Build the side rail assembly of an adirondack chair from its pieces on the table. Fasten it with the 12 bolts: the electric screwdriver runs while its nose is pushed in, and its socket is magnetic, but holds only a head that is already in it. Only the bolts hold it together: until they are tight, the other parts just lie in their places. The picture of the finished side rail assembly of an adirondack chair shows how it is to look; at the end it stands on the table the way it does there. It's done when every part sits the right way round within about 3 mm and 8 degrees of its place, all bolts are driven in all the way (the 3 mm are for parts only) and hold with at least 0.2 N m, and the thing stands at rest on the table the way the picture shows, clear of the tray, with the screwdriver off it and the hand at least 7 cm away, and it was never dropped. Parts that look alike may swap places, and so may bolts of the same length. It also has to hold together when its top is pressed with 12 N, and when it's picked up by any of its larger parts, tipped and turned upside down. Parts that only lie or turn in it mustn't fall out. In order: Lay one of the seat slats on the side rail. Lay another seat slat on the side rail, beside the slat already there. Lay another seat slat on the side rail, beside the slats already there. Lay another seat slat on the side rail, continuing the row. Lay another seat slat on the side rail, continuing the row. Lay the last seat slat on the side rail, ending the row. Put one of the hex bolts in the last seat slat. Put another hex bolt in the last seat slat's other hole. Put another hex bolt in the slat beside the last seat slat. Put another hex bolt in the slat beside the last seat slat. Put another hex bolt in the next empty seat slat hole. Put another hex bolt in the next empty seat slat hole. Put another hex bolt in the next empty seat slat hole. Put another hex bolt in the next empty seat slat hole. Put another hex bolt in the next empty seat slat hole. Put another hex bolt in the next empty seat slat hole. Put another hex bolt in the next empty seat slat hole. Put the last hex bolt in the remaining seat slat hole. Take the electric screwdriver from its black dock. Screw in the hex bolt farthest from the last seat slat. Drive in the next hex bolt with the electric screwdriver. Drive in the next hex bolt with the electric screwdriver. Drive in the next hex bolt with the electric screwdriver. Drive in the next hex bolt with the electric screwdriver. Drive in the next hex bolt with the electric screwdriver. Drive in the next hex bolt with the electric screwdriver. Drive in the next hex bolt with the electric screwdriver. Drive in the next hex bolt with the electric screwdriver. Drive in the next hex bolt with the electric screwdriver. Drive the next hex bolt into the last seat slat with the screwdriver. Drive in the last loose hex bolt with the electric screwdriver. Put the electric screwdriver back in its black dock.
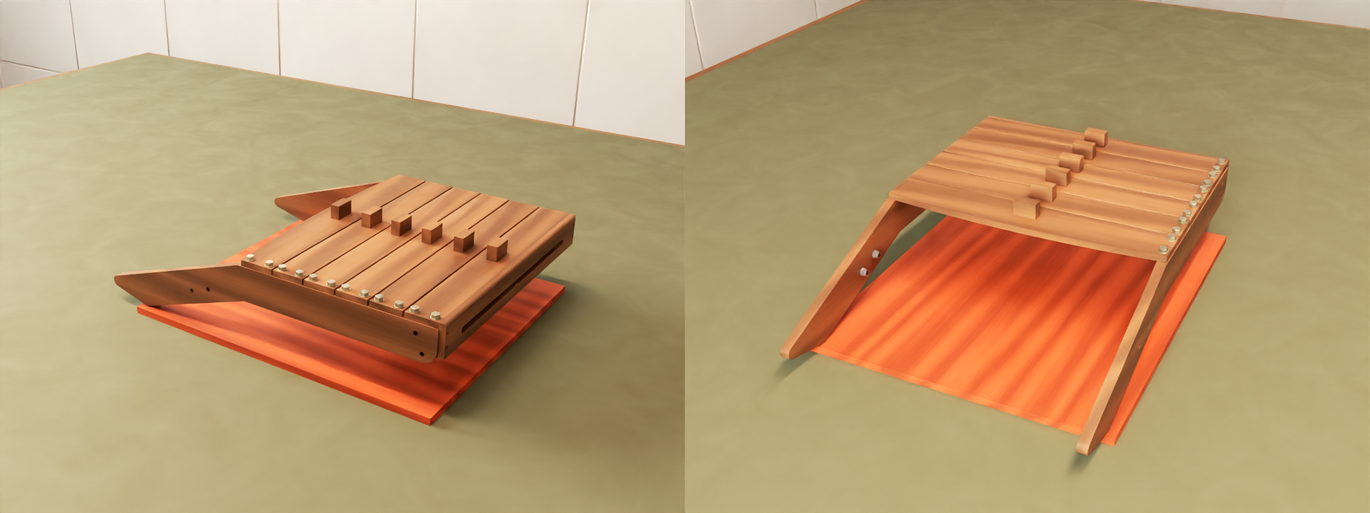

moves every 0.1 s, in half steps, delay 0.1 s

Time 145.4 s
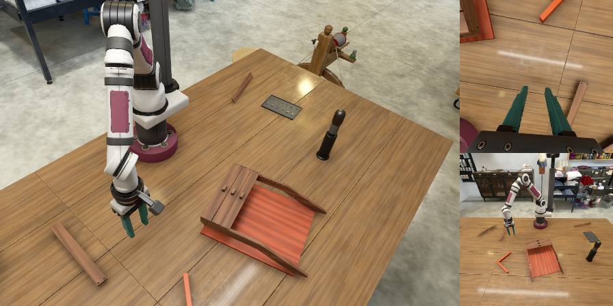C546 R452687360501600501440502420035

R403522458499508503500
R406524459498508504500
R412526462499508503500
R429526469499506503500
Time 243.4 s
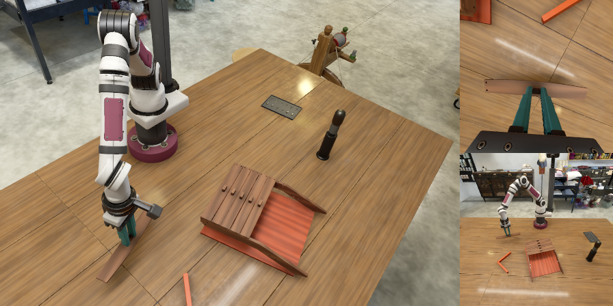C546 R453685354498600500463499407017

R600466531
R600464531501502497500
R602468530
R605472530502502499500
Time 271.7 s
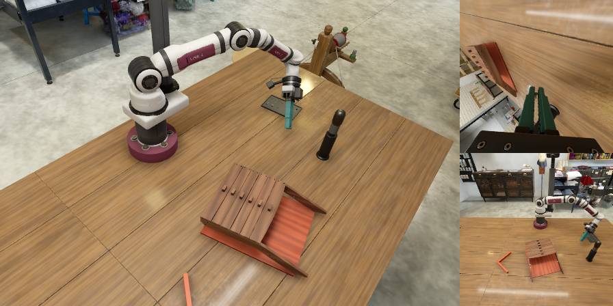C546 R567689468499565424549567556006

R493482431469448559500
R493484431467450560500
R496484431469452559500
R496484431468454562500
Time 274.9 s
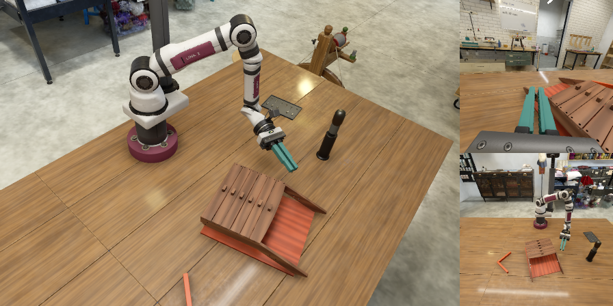C546 R562679412550519415414500449006

R478500473
R476502470
R480504472
R485506481
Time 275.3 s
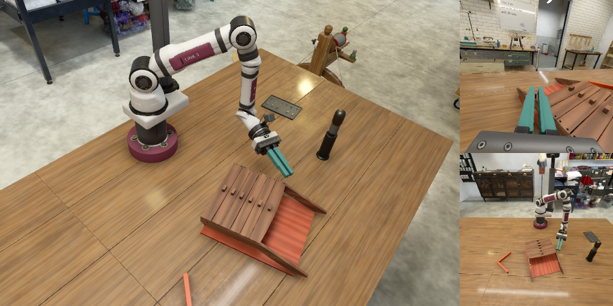C546 R557679405550519416414500449006

R489508488
R494508494
R499508498
R503508501
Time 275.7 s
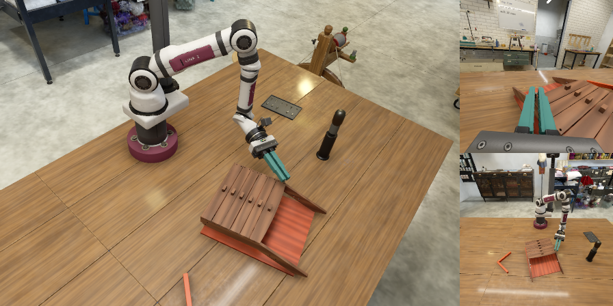C546 R555681403550519415414500449006

R501506502
R500506500
hold
R500504500
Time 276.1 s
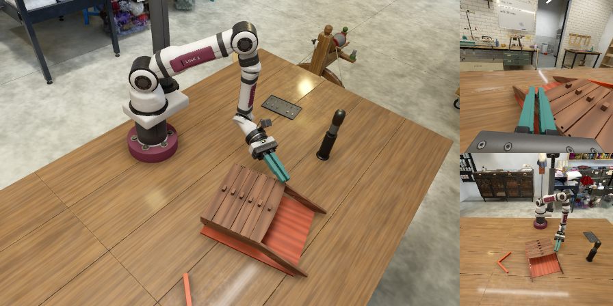C546 R555682403550519415414500449006

hold
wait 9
R500502500
R500506500
hold
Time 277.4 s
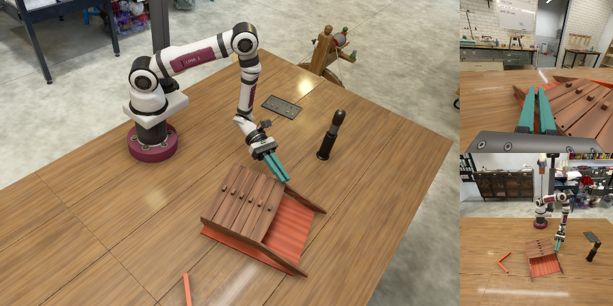C546 R555683403550519415414500449006

R500504500
hold
hold
R500502500
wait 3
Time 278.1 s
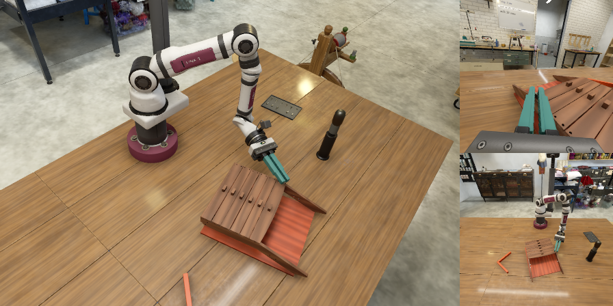C546 R555684403550519415414500449006

hold
hold
R500502500500500500514
R500502500500500500504
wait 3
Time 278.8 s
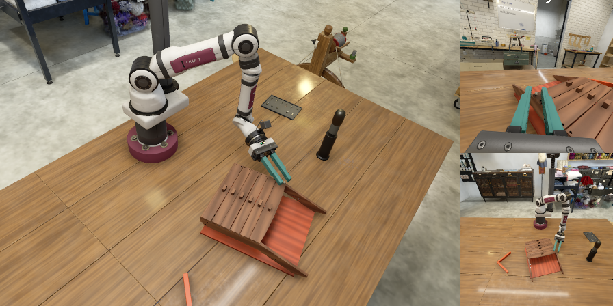C546 R555684403550519415414500449020

hold
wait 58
R499498503
R497496506
R495490516504500500500
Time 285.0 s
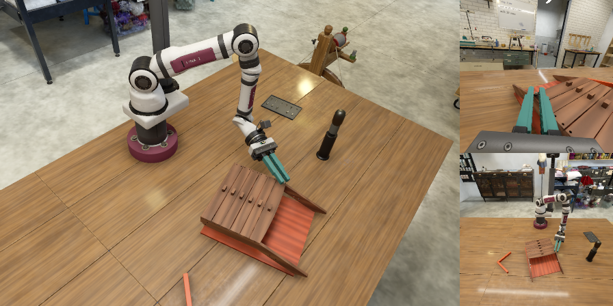C546 R555684404550519415414500449010

R496484530508502498500
R500486548517504497500
R505490566526506497500
R511500581534508495500
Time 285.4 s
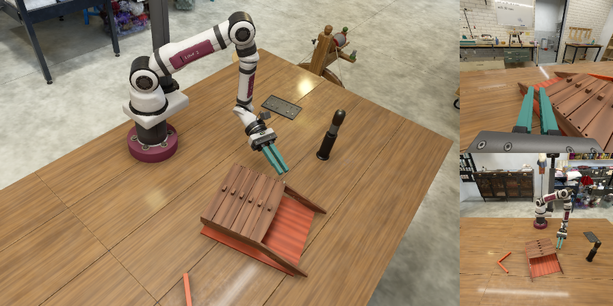C546 R554681412549526417413506451010

R519510595543510494500
R523514602547512494500
R523516602547514494500
R523518602548516496500
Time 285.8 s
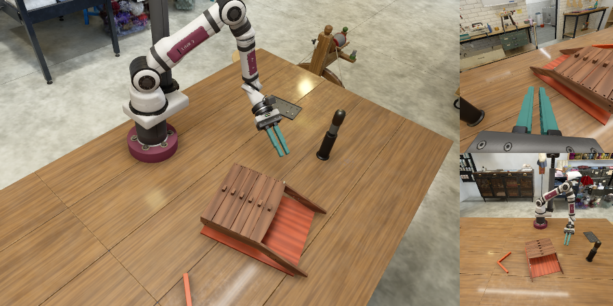C546 R558682430545545423410521461010

R523518602549518497500
R524518604549520497500
R526518603547522498500
R525518601546524499500
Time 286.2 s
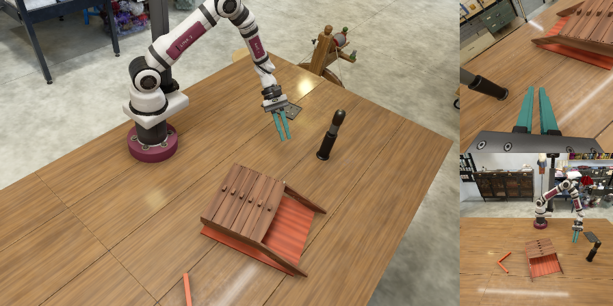C546 R563686454535571439407534486010

R523518602545524502500
R524518604544524505500
R524516604544526505500
R522518605542528506500
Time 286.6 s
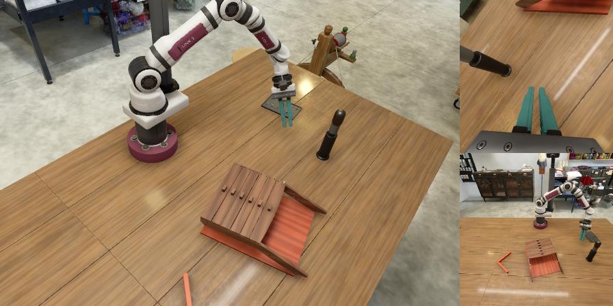C546 R568689475524587458407532515010

R522518605542530509500
R523518602541530511500
R522518600539530512500
R521516589535528510500
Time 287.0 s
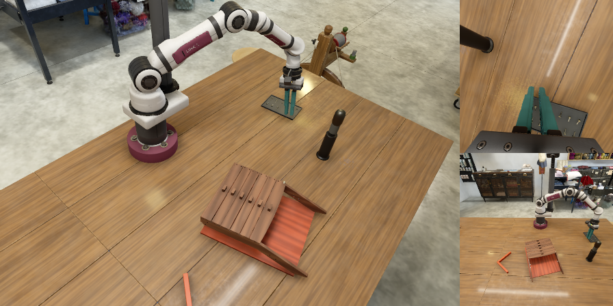C546 R573693497510598480412518544010

R518514577531524510500
R514512557523516508500
R509508536515510506500
R505504518508506502500
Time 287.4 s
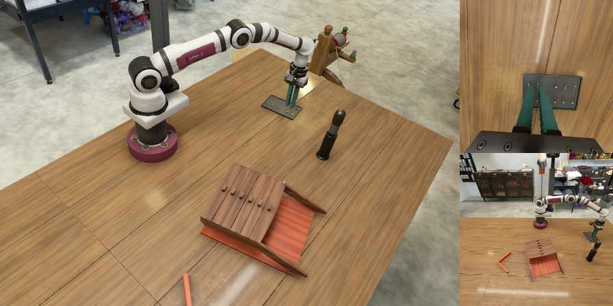C546 R576696511501600497419503559010

hold
R503500501
hold
hold
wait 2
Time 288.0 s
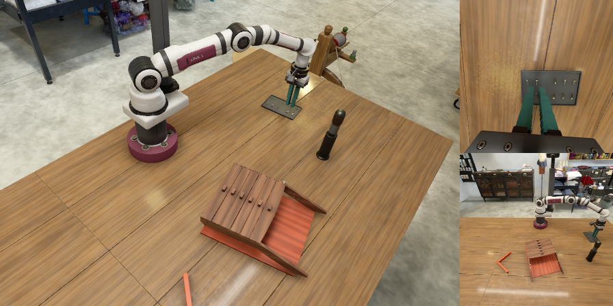C546 R577696513501600500420501560010

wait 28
R498504497
R494510494500502500500
R490518487
R487526482500502500500
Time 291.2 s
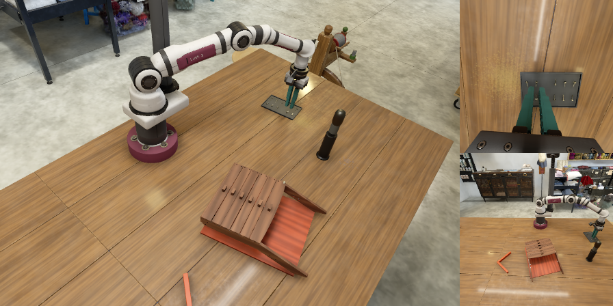C546 R576697512501600500421501561010

R489528485
R493524492500502500500
R497518495
R499510498
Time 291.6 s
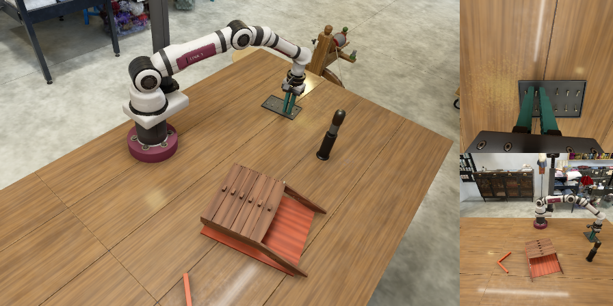C546 R574702509501600500421501562010

R500504500
hold
R500500500500500500490
hold
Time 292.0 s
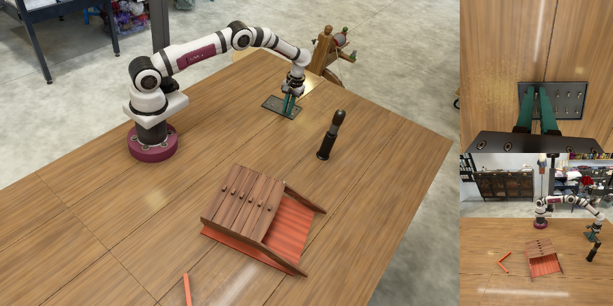C546 R574704509501600500421501562010

hold
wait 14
R500494500
R500488496499498498500
R497482483494494497500
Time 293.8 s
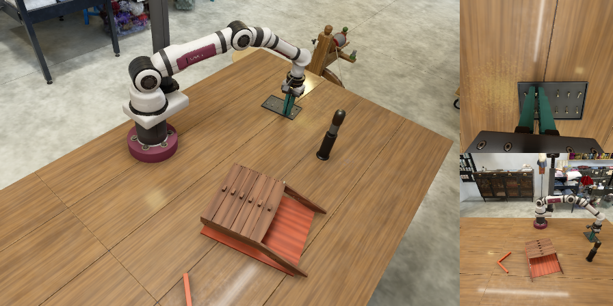C546 R574704509501600500421501562006

R495478466486488496500
R491474443477480492500
R487472425471474489500
R484472410463470487500
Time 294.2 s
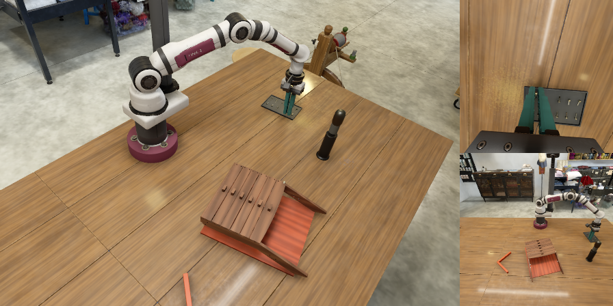C546 R573699502506599492416509554006

R484474403456468488500
R484474399456466491500
R485474396454468492500
R483474397450470494500
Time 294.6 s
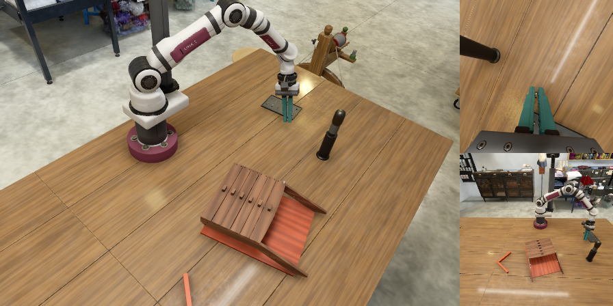C546 R569693482520593468408529527006

R483474397450470496500
R483474397449472499500
R481474398449474499500
R483474397447476500500
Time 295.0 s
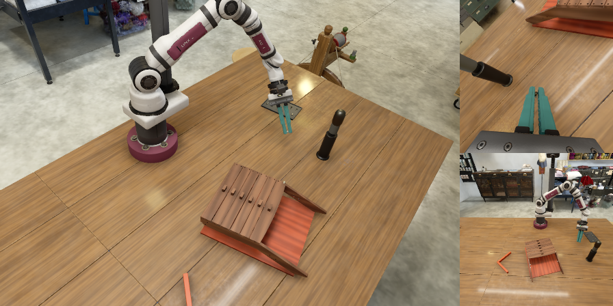C546 R566688463531579447407536498006

R485474396446478503500
R485474396446480506500
R483474397444482507500
R485476400446484506500
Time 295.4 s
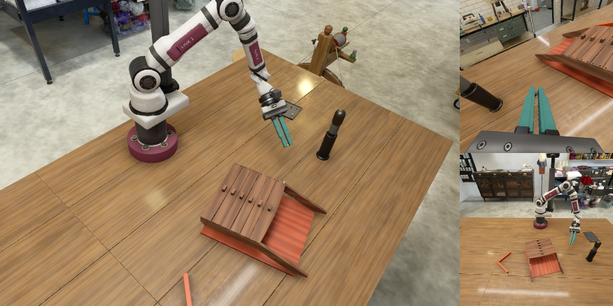C546 R562683439542553427409526466006

R486478407448488506500
R486484423456492504500
R489492440465494504500
R493500463479496503500
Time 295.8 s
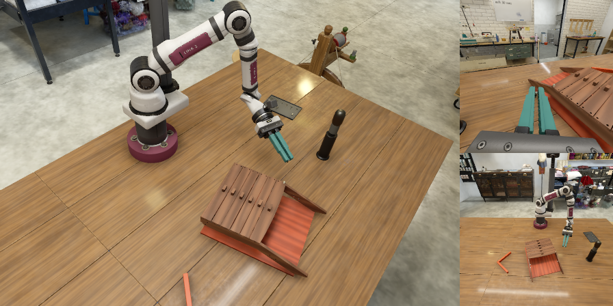C546 R559679420548527417413507452006

R496506481489498501500
hold
R499502498
hold
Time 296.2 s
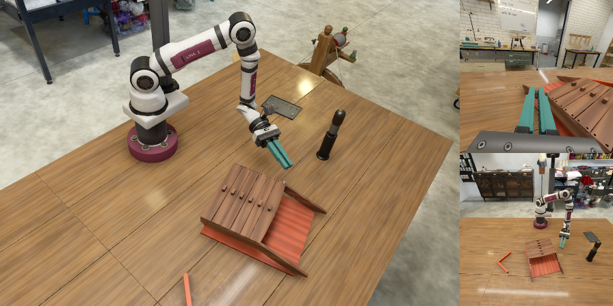C546 R558679414550519415414500449006

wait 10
R498500497
R495500491
R489500485
R481500479
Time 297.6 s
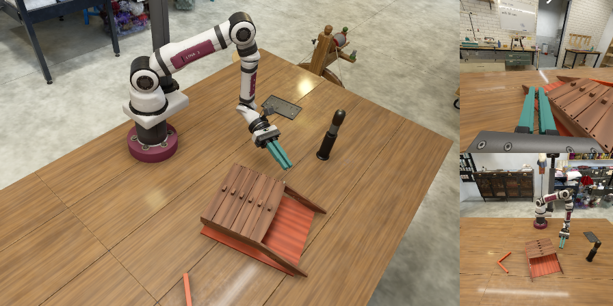C546 R557679413550519415414501449006

R478500473
R476502470
R481504474
R486504483
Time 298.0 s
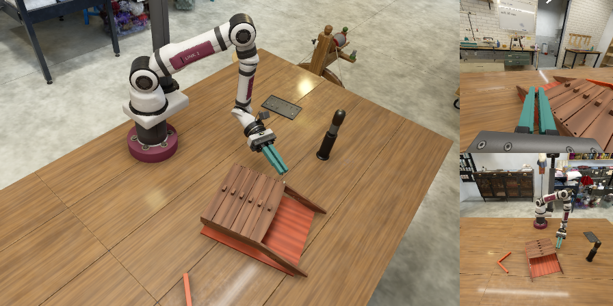C546 R553679408550519416414501449006

R490506490
R495510496
R499510498
R502506499
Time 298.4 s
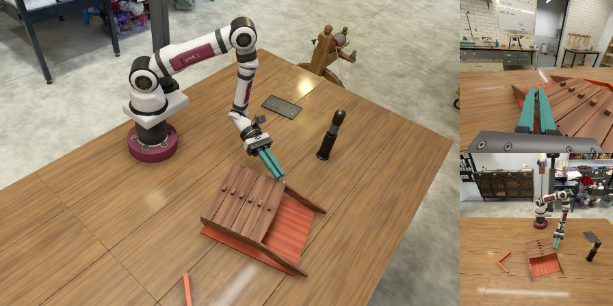C546 R551681405550519415414501449006

R500506500
R500506500
R500506500
hold
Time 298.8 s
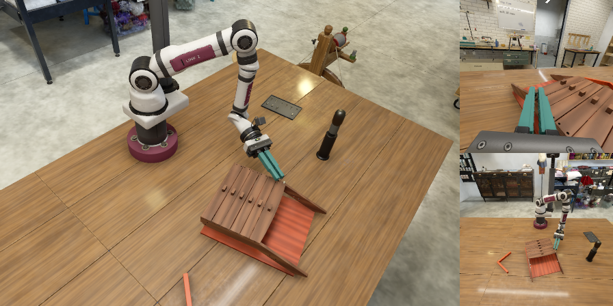C546 R551682405550519415414501449006

hold
R500500500
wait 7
R500502500
R500504500
R500504500
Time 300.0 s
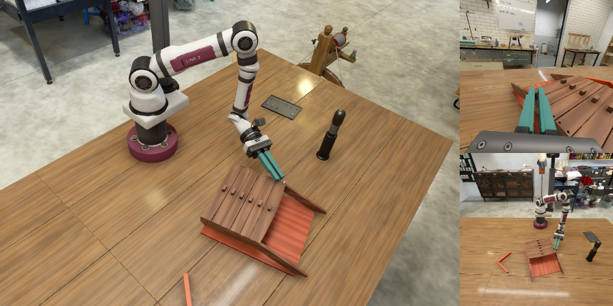C546 R551683405550519415414501449006

R500504500
R500504500
R500504500
hold
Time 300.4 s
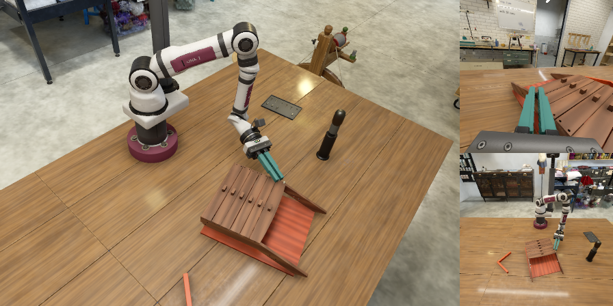C546 R551684405550519415414501449006

hold
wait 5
R500502500498500501514
R500502500498500501504
hold
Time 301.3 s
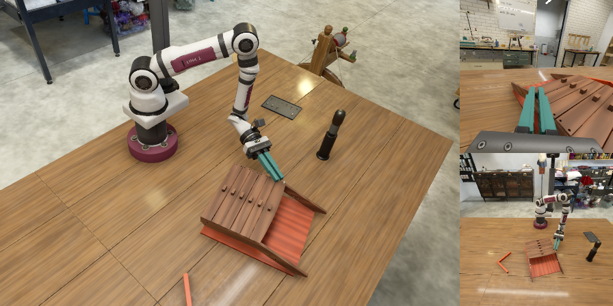C546 R551684405550518415414500449007

hold
hold
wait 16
R499498503
R497494506
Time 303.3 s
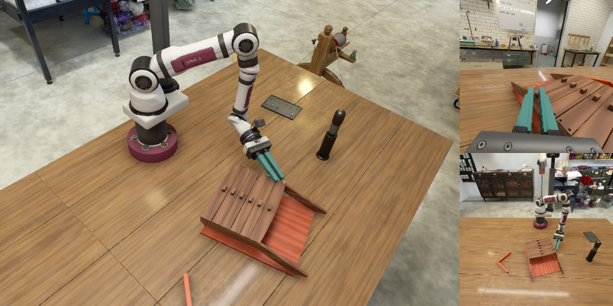C546 R551684405550519415414500449010

R494490515503500498500
R494488526506502499500
R495486544513504499500
R498488565522504499500
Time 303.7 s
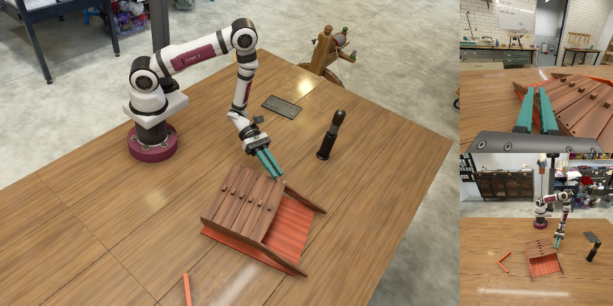C546 R550682409550520416414502450010

R503496583533506497500
R507506597540508498500
R512514606545510498500
R514516609546512497500
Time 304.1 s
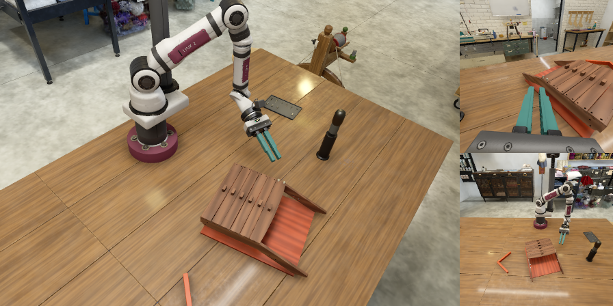C546 R550681426547538420412514455010

R514518609547514498500
R514518609546516499500
R514518609544518500500
R514518609545518502500
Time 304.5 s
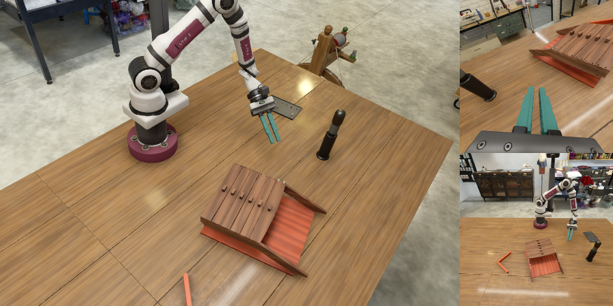C546 R553684449540561431408528472010

R513520608546518504500
R515518607544520505500
R515518608544522505500
R514518609542522506500
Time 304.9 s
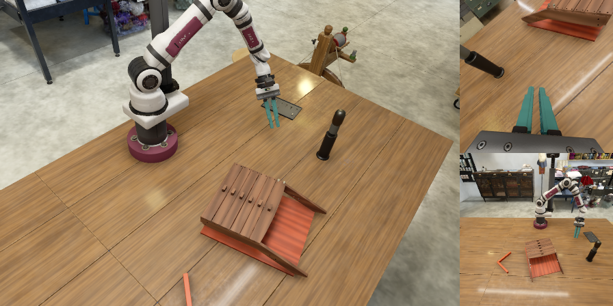C546 R556688472529581449405531495010

R511518609542524509500
R513516608540524510500
R514518609540526510500
R514518609539526512500
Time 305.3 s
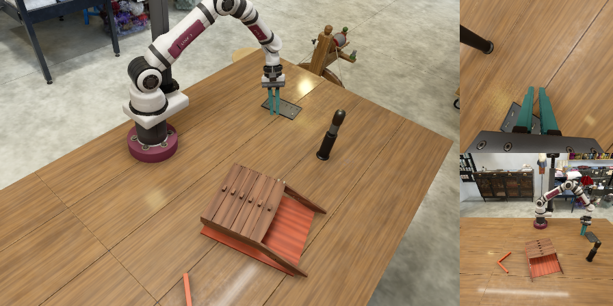C546 R558691495517594469405524520010

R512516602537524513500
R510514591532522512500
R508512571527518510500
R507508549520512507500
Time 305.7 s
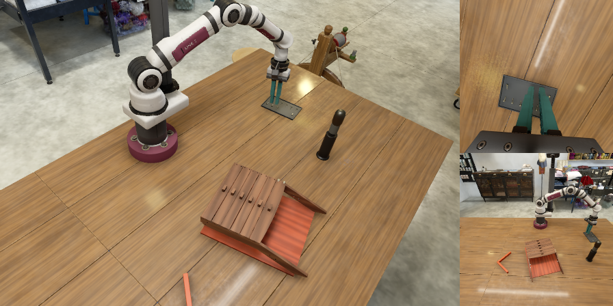C546 R561695516505599491410508542010

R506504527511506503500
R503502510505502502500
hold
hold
